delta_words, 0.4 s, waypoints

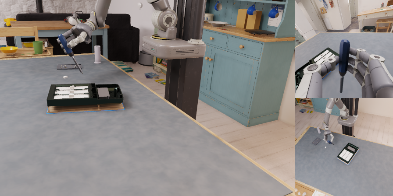R -386 284 1364, -42 37 -83, -80 29 53, 21, tips 0 -23 175, 30 21 177, 0 21 177, -30 20 178. Base. Camera 490, 2 37 93, 100 -5 0

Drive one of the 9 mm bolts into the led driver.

R right 85 up 22 near 76 tipnear 5 ccw 23 tipleft 9 close 15t500518493i500491497m500490496r500490497 B500500500
